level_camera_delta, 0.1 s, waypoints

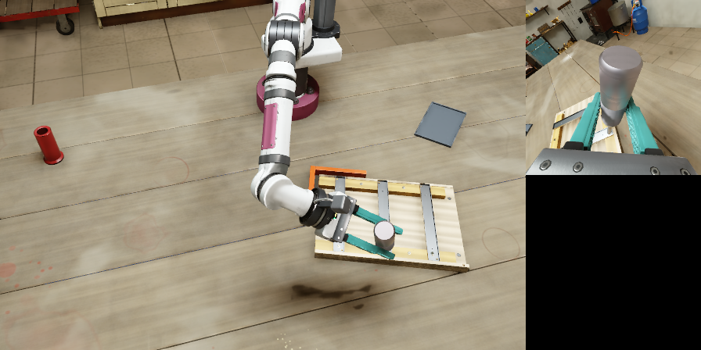R 230 763 530, 88 45 -14, -36 47 -81, 36. Camera 1668, 0 74 67, 100 0 0

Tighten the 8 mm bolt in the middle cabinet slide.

R501501500498499500464
